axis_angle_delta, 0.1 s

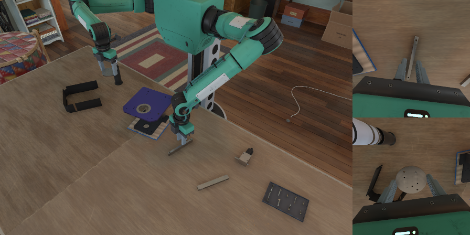R 534 -116 177, 0 -1 -100, -19 98 -1, 74. L 564 393 51, 0 0 -100, 20 98 0, 23. Base. Camera 1096 851 883, -52 -48 -70, -66 75 -2

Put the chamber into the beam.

right position: 0.7 5.3 0.2; rotation: 0.67 -0.48 0.56 0.7; gripper: 6.4
left position: 0.0 0.0 0.0
base: 0.0 0.0 0.0
